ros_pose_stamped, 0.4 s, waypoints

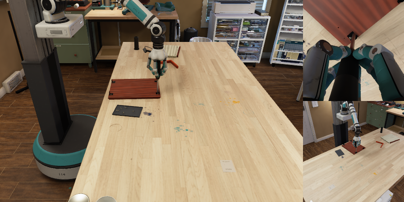R 692 -249 901, 1 -4 -100, 100 -4 1, 21, tips 0 -21 145, 13 -6 144, 12 8 143, -7 20 145, -28 0 147. Base. Camera 683 -1569 1505, -2 86 -52, 100 2 0
pose: {position: {x: 0.6920, y: -0.2494, z: 0.9008}, orientation: {x: 0.722, y: 0.691, z: -0.012, w: 0.017}}
gripper: {position: 0.0215}
thumb: {thumb_x: 0.0000, thumb_y: -0.0207, thumb_z: 0.1448}
index: {index_x: 0.0130, index_y: -0.0058, index_z: 0.1435}
middle: {middle_x: 0.0119, middle_y: 0.0078, middle_z: 0.1433}
ring: {ring_x: -0.0074, ring_y: 0.0200, ring_z: 0.1453}
little: {little_x: -0.0276, little_y: 0.0000, little_z: 0.1468}
base: {forward: 0.0000, left: 0.0000, turn_left: 0.000}

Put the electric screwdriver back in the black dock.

pose: {position: {x: 0.6911, y: -0.2491, z: 0.8993}, orientation: {x: 0.722, y: 0.691, z: -0.014, w: 0.013}}
gripper: {position: 0.0070}
thumb: {thumb_x: 0.0000, thumb_y: 0.0033, thumb_z: 0.1295}
index: {index_x: -0.0170, index_y: 0.0018, index_z: 0.1200}
middle: {middle_x: -0.0119, middle_y: -0.0100, middle_z: 0.1203}
ring: {ring_x: 0.0071, ring_y: -0.0127, ring_z: 0.1192}
little: {little_x: 0.0168, little_y: -0.0011, little_z: 0.1170}
base: {forward: 0.0001, left: -0.0001, turn_left: 0.000}
